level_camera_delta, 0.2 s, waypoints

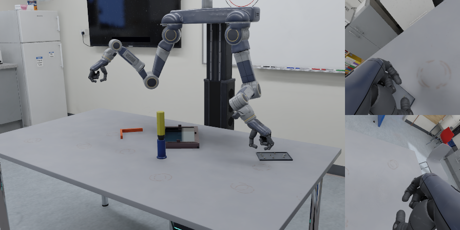R -432 309 2024, 1 100 0, -95 1 -32, 8, tips 17 30 107, 18 63 108, 7 43 74, -10 40 66, -21 39 60. L 383 548 1507, 0 100 0, -85 0 52, 16, tips 17 -25 106, 17 -69 107, 6 -44 74, -10 -40 66, -22 -39 59. Base. Camera 602, -1 24 97, 100 2 0

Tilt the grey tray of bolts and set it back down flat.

R500500500t500500500m500500500r500500500l500500500 L500531498500500500501t500500500i500500500m500500500r500500500l500500500 B500500500
